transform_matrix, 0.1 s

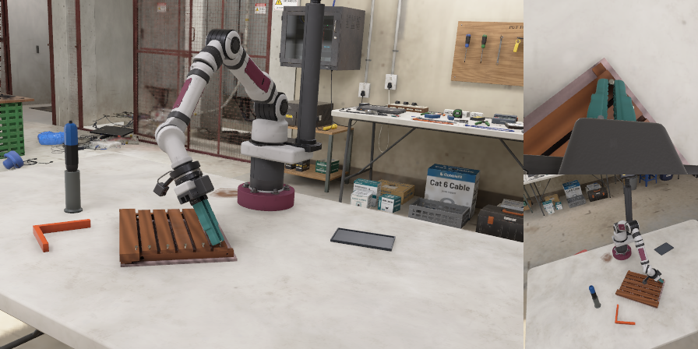R 430 154 46, -5 52 -85, 100 9 -1, 6. Camera 1323 849 468, -81 -53 -24, -56 83 5
matrix: -0.076 0.996 -0.054 0.430 0.846 0.092 0.525 0.154 0.527 -0.006 -0.850 0.046; gripper: 0.006

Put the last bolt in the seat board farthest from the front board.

matrix: -0.075 0.996 -0.055 0.430 0.847 0.093 0.523 0.154 0.526 -0.007 -0.850 0.046; gripper: 0.020
